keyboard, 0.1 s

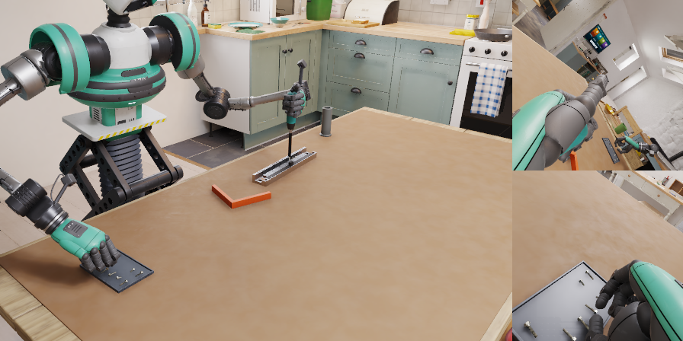R -332 633 892, 18 97 15, 93 -12 -35, 1, tips 17 35 107, 18 59 108, 6 43 74, -10 41 66, -22 39 60. L 71 415 1489, -82 -4 -58, -58 1 82, 0, tips 65 -96 79, 22 -49 84, 5 -46 84, -11 -42 81, -29 -53 80. Base. Camera 658, 0 41 91, 100 -1 0

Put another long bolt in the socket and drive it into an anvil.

-
